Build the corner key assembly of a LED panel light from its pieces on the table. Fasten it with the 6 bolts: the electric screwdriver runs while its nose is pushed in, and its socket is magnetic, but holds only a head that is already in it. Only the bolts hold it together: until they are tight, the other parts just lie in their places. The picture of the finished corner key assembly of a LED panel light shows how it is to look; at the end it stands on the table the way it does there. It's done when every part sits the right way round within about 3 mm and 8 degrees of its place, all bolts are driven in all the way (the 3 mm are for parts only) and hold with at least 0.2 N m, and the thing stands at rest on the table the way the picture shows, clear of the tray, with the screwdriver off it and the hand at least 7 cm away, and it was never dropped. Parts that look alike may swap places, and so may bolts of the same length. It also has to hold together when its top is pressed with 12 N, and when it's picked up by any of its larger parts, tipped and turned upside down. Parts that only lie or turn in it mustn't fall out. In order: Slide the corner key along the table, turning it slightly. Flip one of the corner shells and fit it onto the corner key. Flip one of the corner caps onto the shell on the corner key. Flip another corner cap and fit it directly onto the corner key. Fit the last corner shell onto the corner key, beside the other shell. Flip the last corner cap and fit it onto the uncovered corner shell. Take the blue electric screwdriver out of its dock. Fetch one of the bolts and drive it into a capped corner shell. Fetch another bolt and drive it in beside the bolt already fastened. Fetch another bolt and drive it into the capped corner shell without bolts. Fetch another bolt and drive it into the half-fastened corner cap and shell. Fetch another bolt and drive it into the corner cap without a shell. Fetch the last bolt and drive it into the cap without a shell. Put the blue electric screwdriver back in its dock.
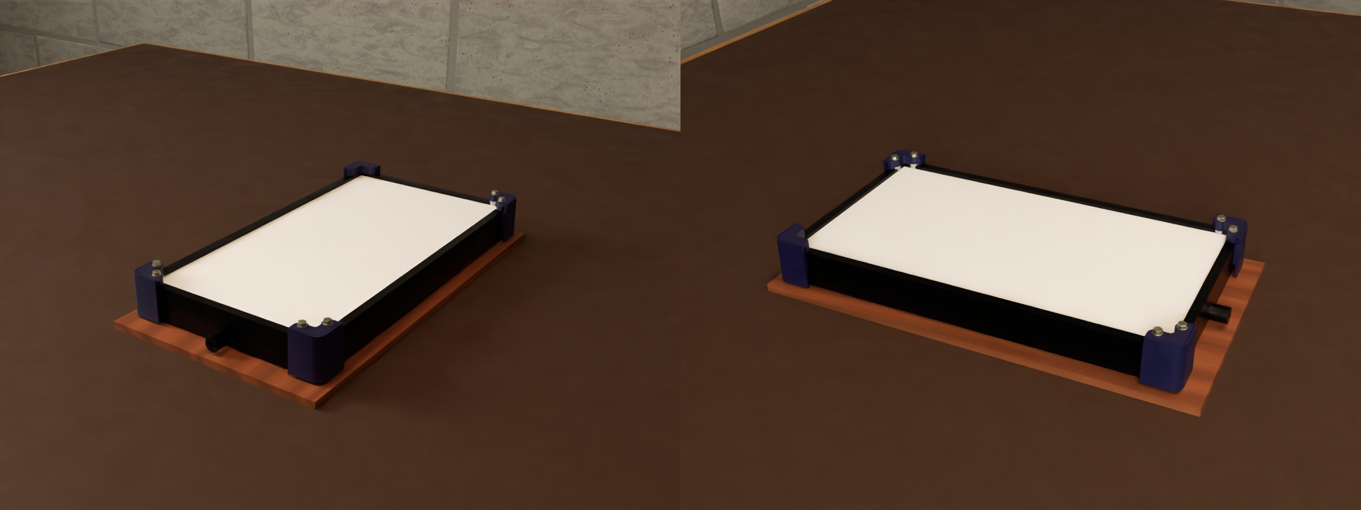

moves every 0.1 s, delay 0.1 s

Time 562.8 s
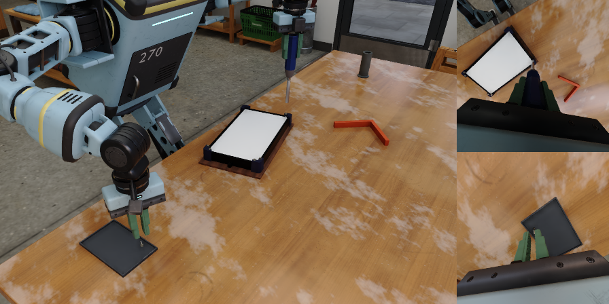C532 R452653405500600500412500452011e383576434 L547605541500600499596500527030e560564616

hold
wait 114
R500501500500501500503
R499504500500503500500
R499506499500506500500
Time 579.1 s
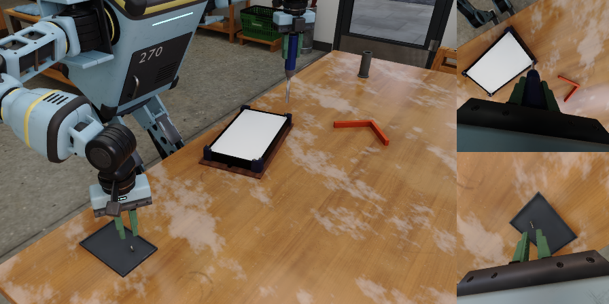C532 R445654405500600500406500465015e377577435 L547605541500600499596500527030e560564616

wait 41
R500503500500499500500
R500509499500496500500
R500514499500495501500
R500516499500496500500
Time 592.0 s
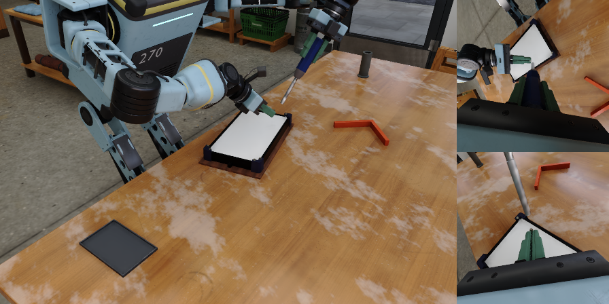C532 R534644525570565530538502407002e449593449 L558604534454586479584550521030e561575617

R505498504
R504499502
R503499501500499500500
R501499501e502494501
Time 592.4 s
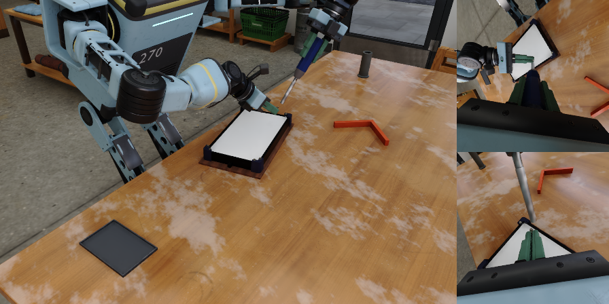C532 R536643527571564530539500408002e451594451 L558604534454586479584550521030e561575617

hold
R500500500
hold
hold
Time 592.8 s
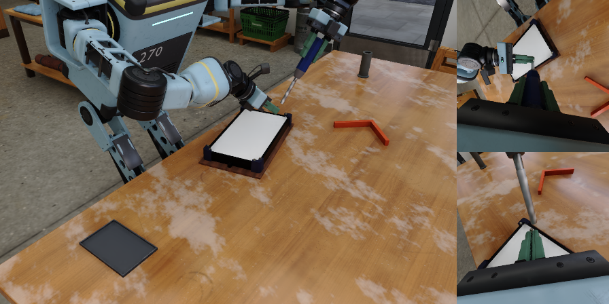C532 R537643527570564530539500408002e452593451 L557604534454586479584550521030e561575617

hold
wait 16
R500498499
R502495497
R503494496
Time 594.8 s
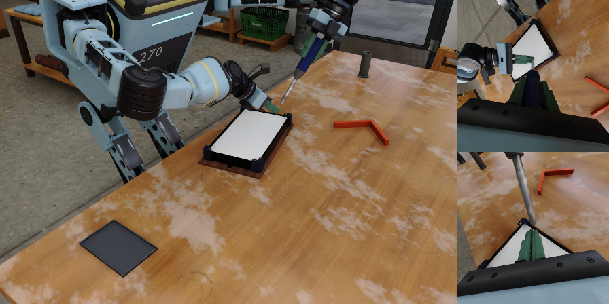C532 R537643527570564530539500408002e452592451 L558604534454586479584550521030e561575617

R503495496
R502496498
R502495499
R501496500
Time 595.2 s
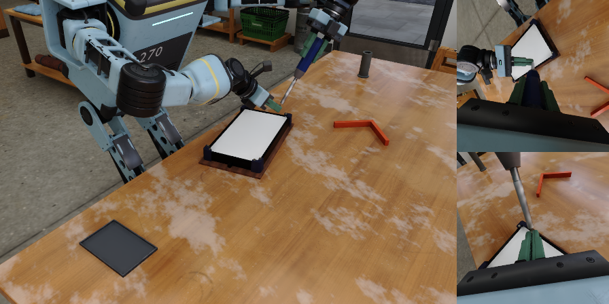C532 R538640526570564530539500408002e452590450 L558604534454586479584550521030e561575617

R501497501
L500499500497506499500
L500499500491517496500
R500498500 L499500500486526494500e500503500
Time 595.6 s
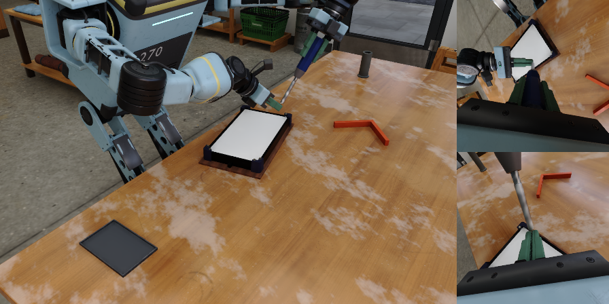C532 R538640526570564530539500408002e452589450 L558604534453586479586550513030e561575617

R501499499 L499500500484529493500
L499501500484530493500
R501500501 L499501500485529493500
L500500500484529493500
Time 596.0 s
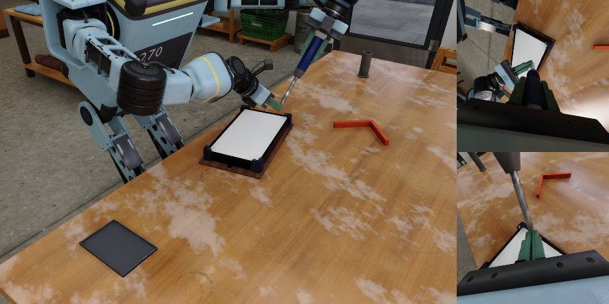C532 R539640526570565530539500408002e452589450 L558604534454586479586537464030e561577616

R500498502 L499500500484530494500e500503499
L499500500491518496500
L499500500504493502500
R501498500 L499501500514472507500
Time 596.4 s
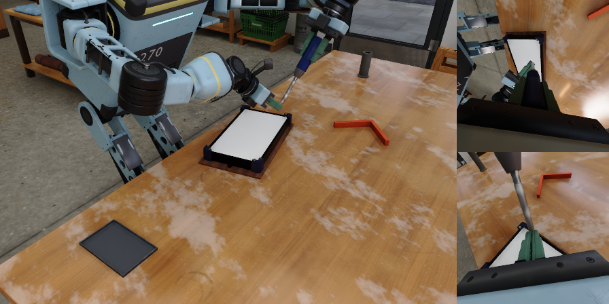C532 R539640526570565530539500408002e452589451 L558604534454586480575526439030e561578616

L500501500519464508500
R501498500 L500501500521462509500
L500501500521462509500e500492502
L500500500516470507500
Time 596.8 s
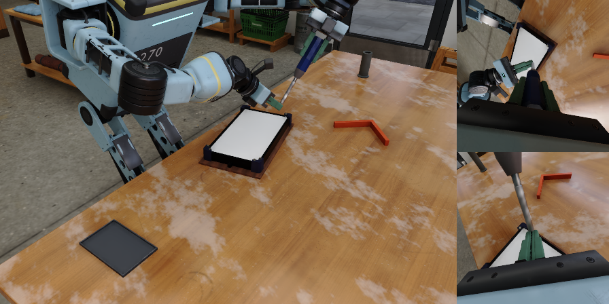C532 R539639526570564530540500408001e452589451 L558604534453586479588547498030e561576617

hold
R500498500 L499499500500499500500
L499500500499502499500
hold
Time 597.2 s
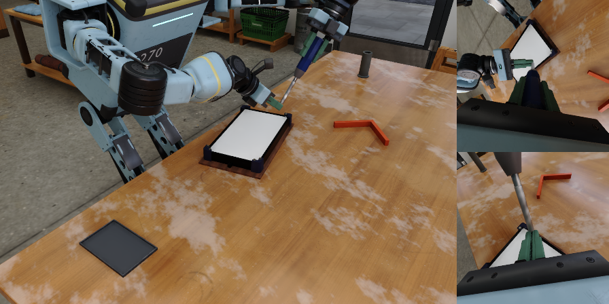C532 R539639526570564530539500408002e452589450 L558604534453586479587549509030e561575617

hold
hold
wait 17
R500500500500500499514
hold
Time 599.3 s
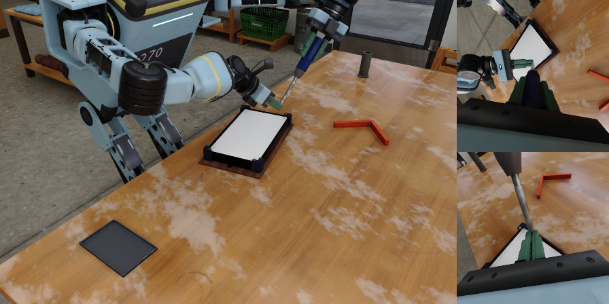C532 R539639526570564530540500408002e452589451 L558604534454586479587549509030e561575617

hold
hold
R499502500
R495506498
R492511497
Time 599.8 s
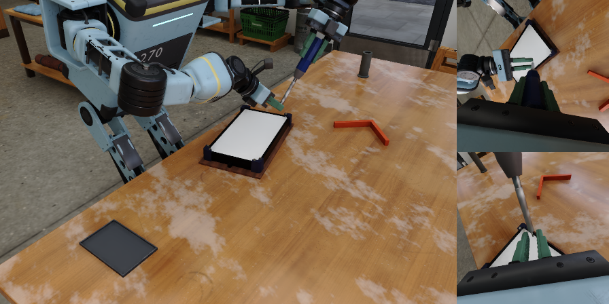C532 R539639526571564530539500408016e452590450 L557604534454586480587549509030e561575617

R493519500e497511501 L499498500501499498500
R497523504 L498498501503499495500
R499521505 L496500502504498493500
R500517504 L494502502505498492500
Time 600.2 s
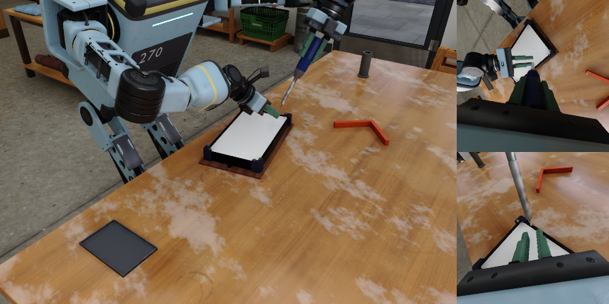C532 R536648527571564530540500408016e451597451 L557604534459589482589544511030e561573617

R501512502 L492501502506497489500
R501508501 L490502502507497487500
R500506500 L489502503507497486500
R500505500 L489503503507496486500
